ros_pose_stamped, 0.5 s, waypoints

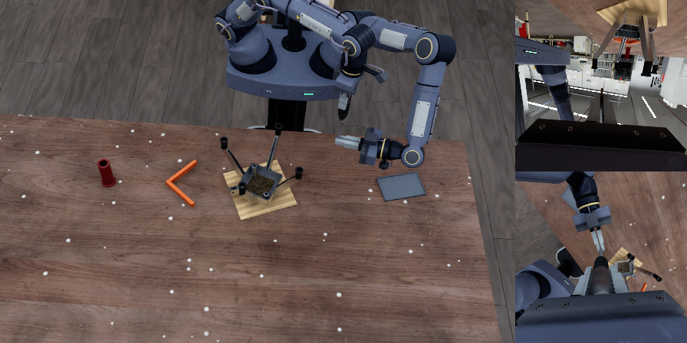R 442 147 414, 0 0 -100, 91 -42 0, 31. L 444 154 240, -25 -96 -9, 97 -25 0, 4. Base. Camera 1623 -54 1661, -59 -2 -81, -7 100 2
right_pose: {position: {x: 0.4422, y: 0.1468, z: 0.4144}, orientation: {x: 0.842, y: 0.539, z: -0.002, w: 0.002}}
right_gripper: {position: 0.0312}
left_pose: {position: {x: 0.4440, y: 0.1536, z: 0.2397}, orientation: {x: 0.585, y: 0.452, z: -0.534, w: 0.410}}
left_gripper: {position: 0.0037}
base: {forward: 0.0000, left: 0.0000, turn_left: 0.000}

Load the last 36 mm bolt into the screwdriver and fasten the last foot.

right_pose: {position: {x: 0.4422, y: 0.1468, z: 0.4144}, orientation: {x: 0.883, y: 0.469, z: -0.003, w: 0.001}}
right_gripper: {position: 0.0000}
left_pose: {position: {x: 0.4439, y: 0.1533, z: 0.2393}, orientation: {x: 0.585, y: 0.453, z: -0.534, w: 0.410}}
left_gripper: {position: 0.0147}
base: {forward: 0.0000, left: 0.0003, turn_left: 0.000}
